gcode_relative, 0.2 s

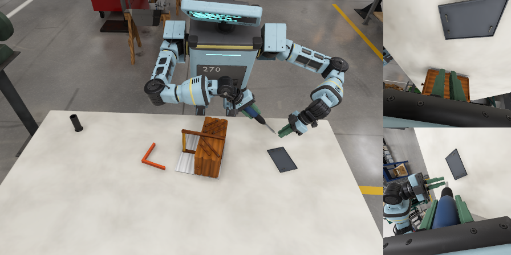R 411 145 1034, 0 71 -71, 0 -71 -71, 34. L 416 297 913, 1 -60 -80, 100 -4 4, 11. Base. Camera 1283 -98 1823, -70 -4 -71, -5 100 0

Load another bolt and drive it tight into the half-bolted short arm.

T1 G91 G1 X8.6 Y-25.5 Z19.9 A-3.6 B-0.2 C-0.1 S0.6
T2 G91 G1 X10.5 Y6.5 Z-6.5 A3.6 B-6.1 C-10.0 S11.1
